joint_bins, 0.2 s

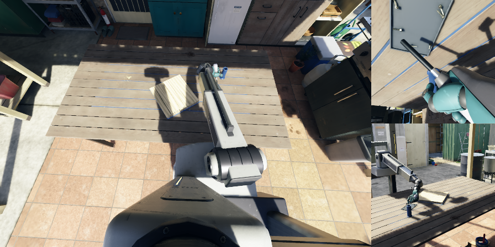R joints -7 72 174 -61 -59 -52, 751 -103 116, 22 -97 -3, 47 14 -87, 0, tips 36 64 102, 19 32 74, 5 29 74, -9 26 69, -20 27 70. Torso joints 690. Base. Camera 10 173 884, 36 1 -93, 3 -100 0

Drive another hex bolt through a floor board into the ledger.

128 128 128 144 140 96 0 128 128 128 128 128 128 128 128 128 128 128 128 128 128 128 128 128 128 128
